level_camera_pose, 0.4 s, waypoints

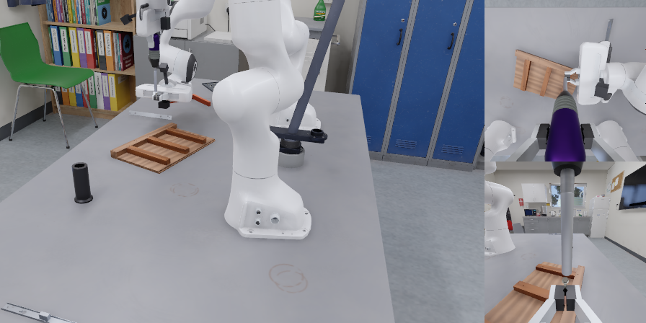R -271 491 1485, -19 -5 -98, -98 0 19, 2. L -274 299 1476, 1 100 0, 19 0 98, 35. Camera 632, 2 44 90, 100 -5 0
R432623621481495402402500519002 L431575619501600500519500598035

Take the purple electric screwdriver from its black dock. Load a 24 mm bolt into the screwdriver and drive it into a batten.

R432623621481495402402500519003 L432577619501600500519500598000
